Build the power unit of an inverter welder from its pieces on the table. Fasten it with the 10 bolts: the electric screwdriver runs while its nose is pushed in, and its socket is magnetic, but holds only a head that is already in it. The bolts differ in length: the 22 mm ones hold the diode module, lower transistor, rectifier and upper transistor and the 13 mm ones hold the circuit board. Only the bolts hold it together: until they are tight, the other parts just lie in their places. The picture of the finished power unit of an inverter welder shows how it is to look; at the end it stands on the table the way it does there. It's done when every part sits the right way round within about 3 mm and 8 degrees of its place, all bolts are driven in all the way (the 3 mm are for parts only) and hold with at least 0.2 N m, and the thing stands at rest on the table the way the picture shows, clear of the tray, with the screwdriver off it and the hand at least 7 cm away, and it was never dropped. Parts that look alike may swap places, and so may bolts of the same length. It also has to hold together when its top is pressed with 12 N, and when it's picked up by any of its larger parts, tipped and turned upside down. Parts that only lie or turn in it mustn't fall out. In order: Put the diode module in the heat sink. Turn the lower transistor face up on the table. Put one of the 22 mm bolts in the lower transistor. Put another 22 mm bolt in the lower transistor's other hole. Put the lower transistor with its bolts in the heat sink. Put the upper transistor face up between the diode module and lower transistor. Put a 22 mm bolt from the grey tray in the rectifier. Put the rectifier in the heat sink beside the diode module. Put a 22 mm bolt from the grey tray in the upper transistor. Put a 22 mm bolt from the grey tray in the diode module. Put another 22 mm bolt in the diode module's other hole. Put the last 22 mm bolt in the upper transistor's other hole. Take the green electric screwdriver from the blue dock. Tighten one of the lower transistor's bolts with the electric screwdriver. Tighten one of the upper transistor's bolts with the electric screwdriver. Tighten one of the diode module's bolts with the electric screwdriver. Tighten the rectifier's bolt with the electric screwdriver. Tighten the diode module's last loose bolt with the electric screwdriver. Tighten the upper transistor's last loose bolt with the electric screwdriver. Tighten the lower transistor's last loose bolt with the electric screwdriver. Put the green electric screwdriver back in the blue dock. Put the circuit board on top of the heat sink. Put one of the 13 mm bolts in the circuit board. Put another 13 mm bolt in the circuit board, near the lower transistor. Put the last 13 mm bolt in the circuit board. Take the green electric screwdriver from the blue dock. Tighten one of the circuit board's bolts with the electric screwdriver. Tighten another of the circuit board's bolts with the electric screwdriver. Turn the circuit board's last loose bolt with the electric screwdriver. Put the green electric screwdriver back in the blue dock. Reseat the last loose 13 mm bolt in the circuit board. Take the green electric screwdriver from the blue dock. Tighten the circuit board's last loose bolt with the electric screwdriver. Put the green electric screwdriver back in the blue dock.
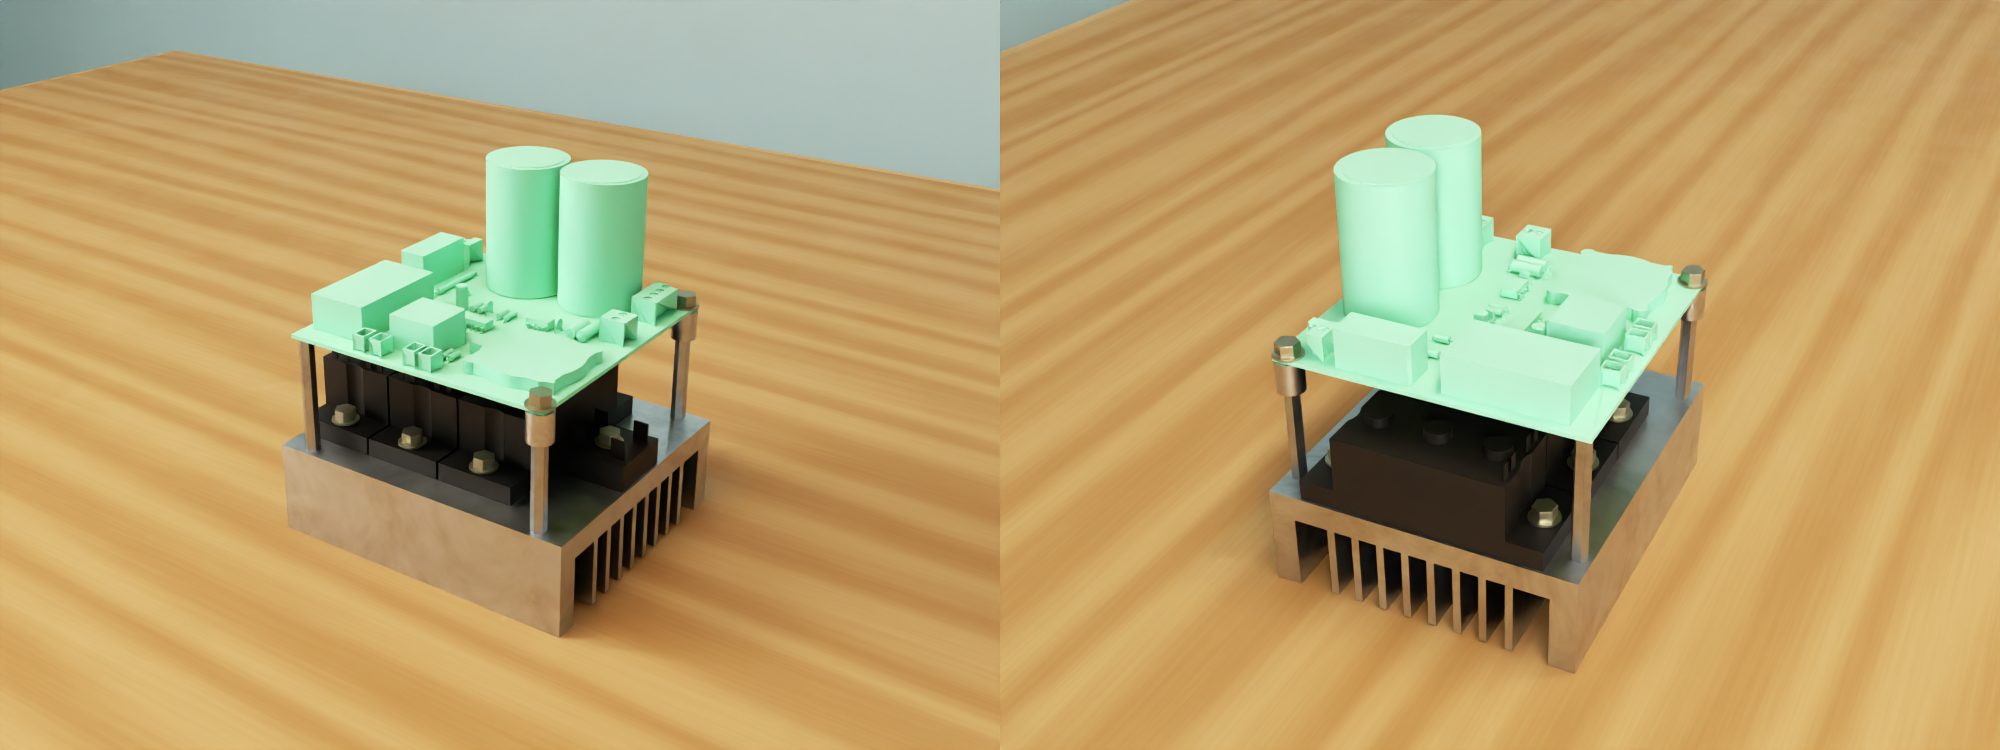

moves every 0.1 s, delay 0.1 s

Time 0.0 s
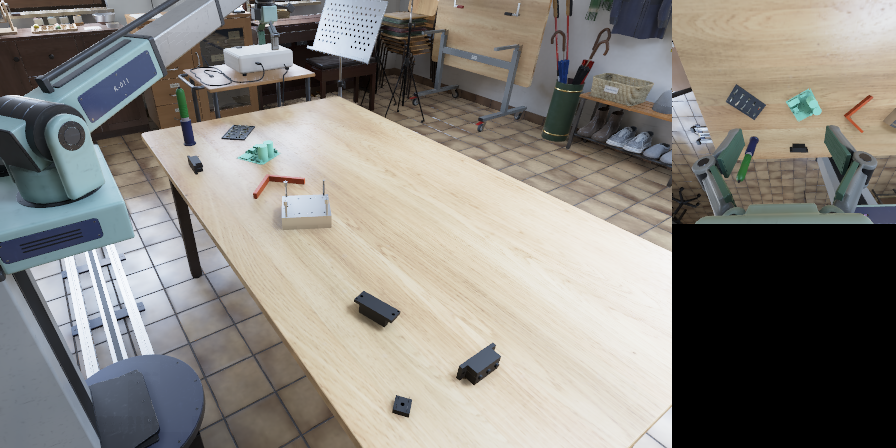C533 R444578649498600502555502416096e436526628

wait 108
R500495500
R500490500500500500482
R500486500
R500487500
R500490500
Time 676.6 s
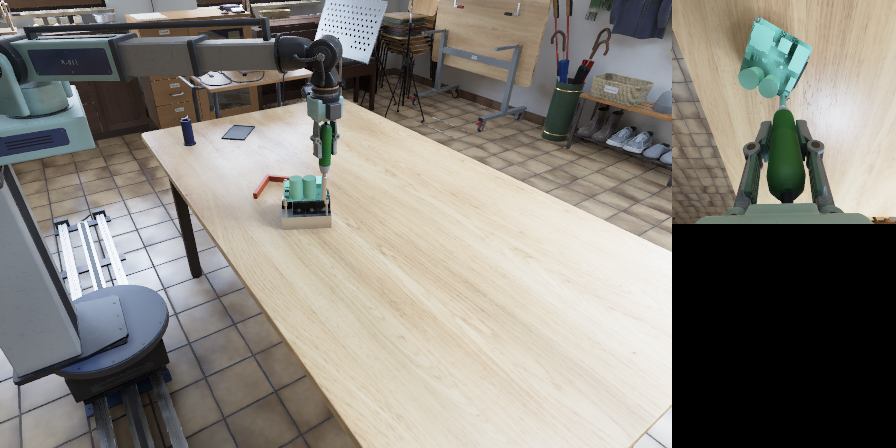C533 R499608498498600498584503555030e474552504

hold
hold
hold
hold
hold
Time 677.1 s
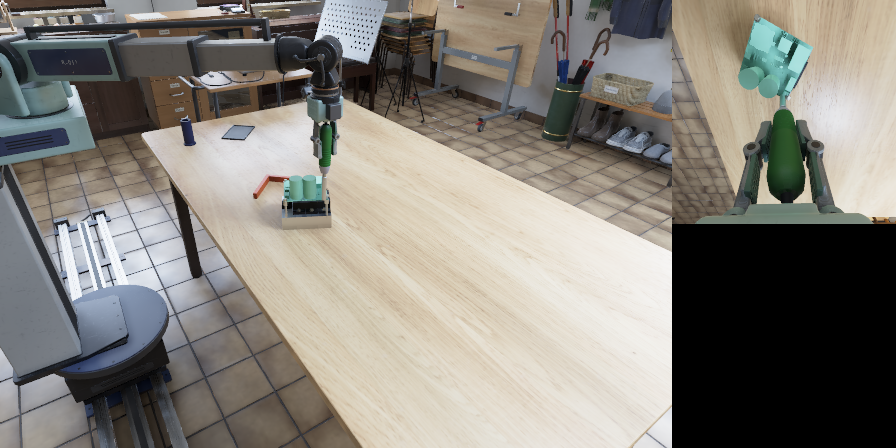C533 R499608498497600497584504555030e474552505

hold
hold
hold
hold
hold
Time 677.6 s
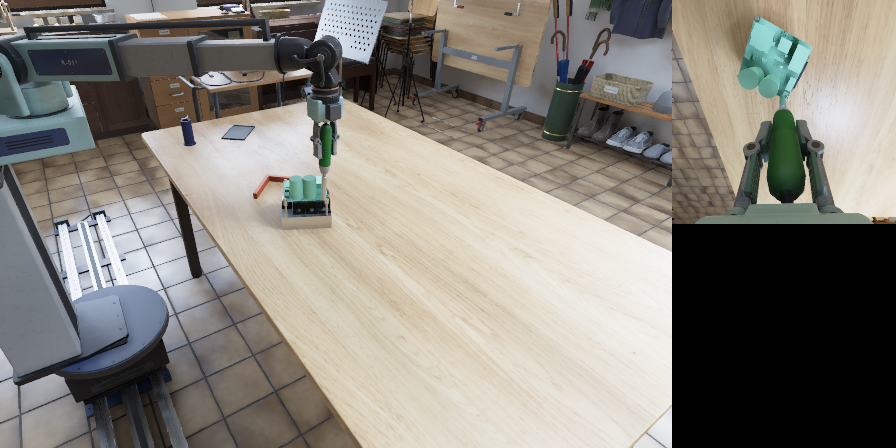C533 R499608498498600498584503555030e474552504

hold
hold
R503503502
hold
R503504501
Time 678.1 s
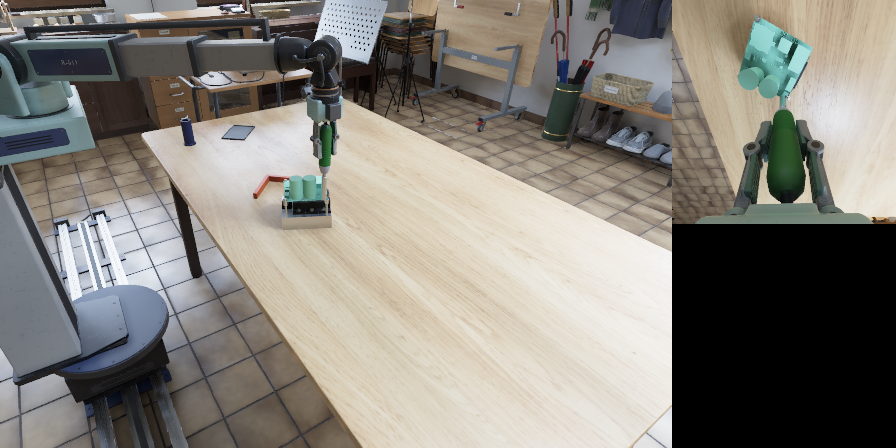C533 R499609498497600498584503555030e474552504

hold
R502505501
hold
hold
hold
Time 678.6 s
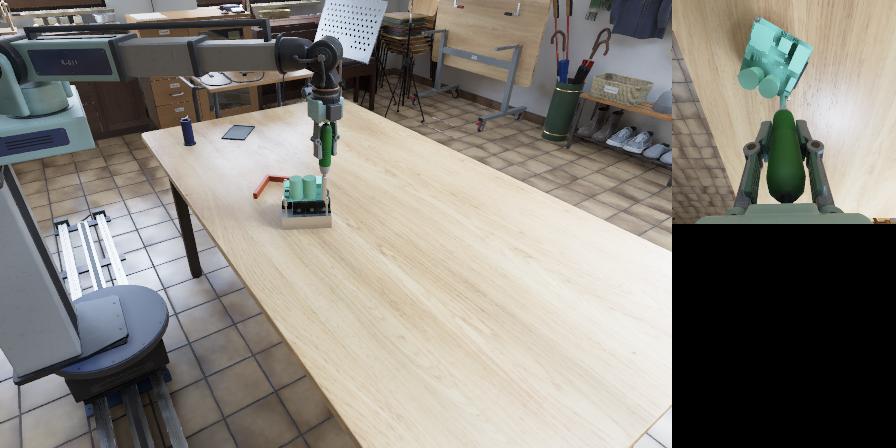C533 R499609498497600498584504555030e474553504

hold
hold
hold
hold
hold
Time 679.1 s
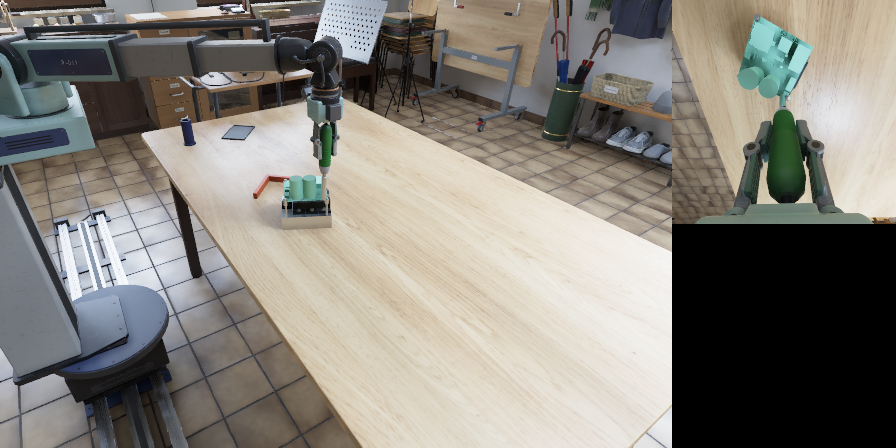C533 R499609498498600498584503555030e474553504

hold
hold
R502503502
hold
hold
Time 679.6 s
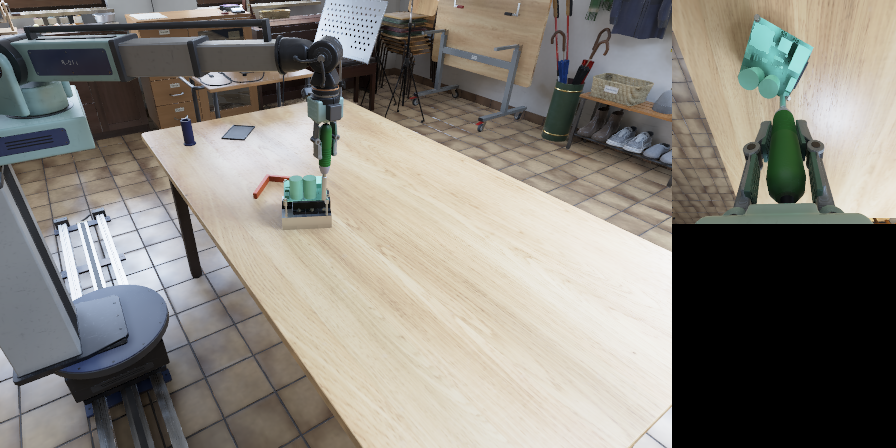C533 R499609498497600498584503555030e474553504

hold
hold
hold
R503504501
hold
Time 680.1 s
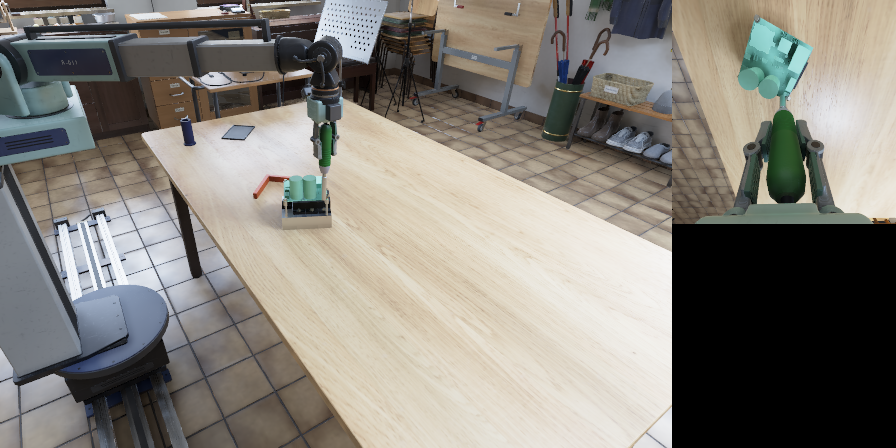C533 R499609498498600498584503555030e474553504

R502505501
hold
hold
R502504502
hold
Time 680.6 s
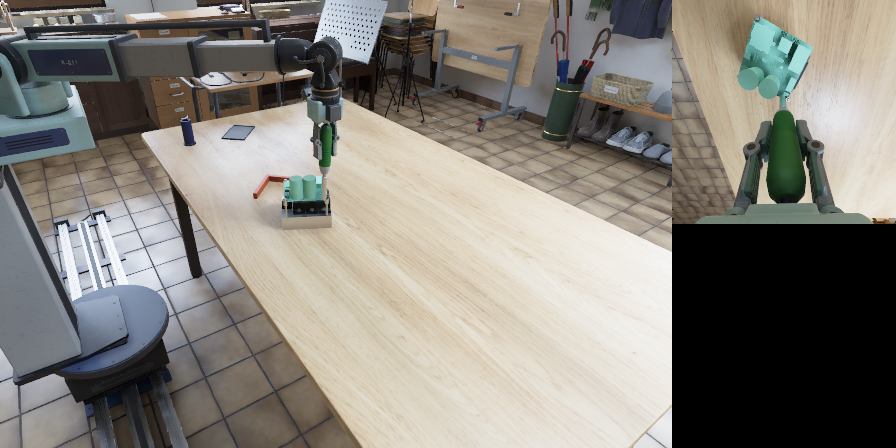C533 R499609498498600498584503555030e474553504

hold
hold
hold
hold
hold
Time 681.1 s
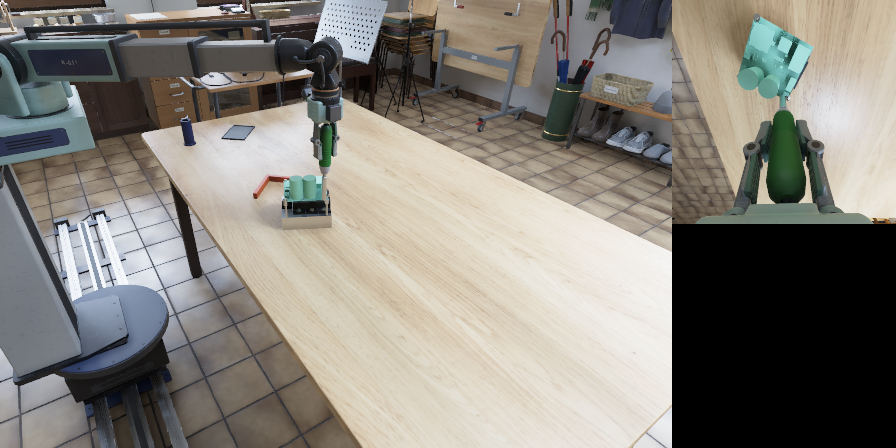C533 R499609498498600498584503555030e474553504

hold
hold
R503503502
hold
R502504501
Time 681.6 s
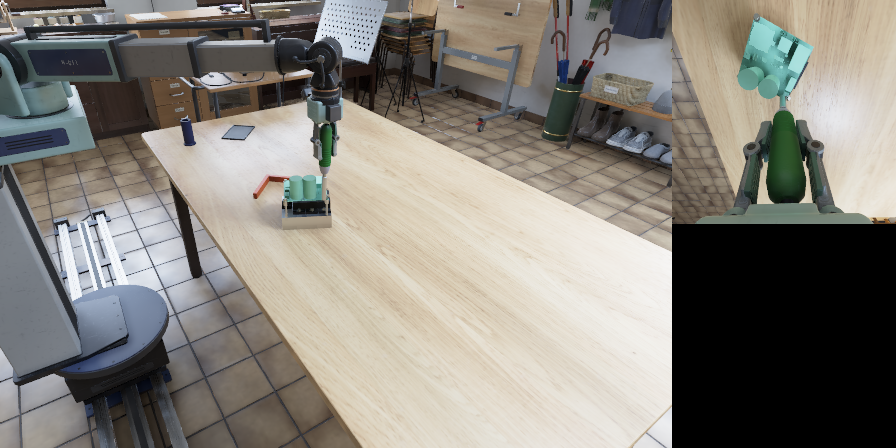C533 R499609498498600497584503555030e474553505

R502503501
hold
R503504501
hold
hold
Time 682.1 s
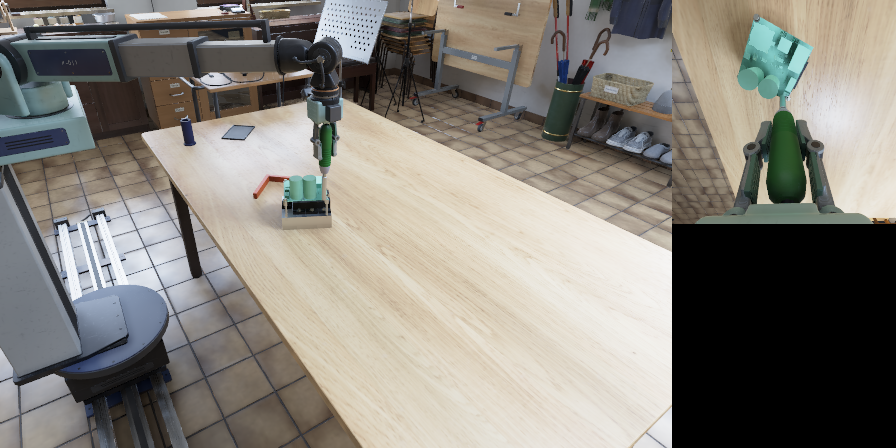C533 R499609498498600498584503555030e474553504

hold
hold
hold
hold
hold
